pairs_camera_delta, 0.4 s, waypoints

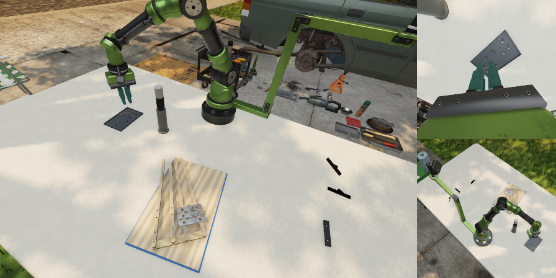R -345 -164 786, -8 71 70, -82 34 -45, 13. Camera 562, 8 -72 -69

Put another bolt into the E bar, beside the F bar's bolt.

position x=-33 y=+22 z=+69 rotation rx=-0.6 ry=+1.9 rz=+1.9
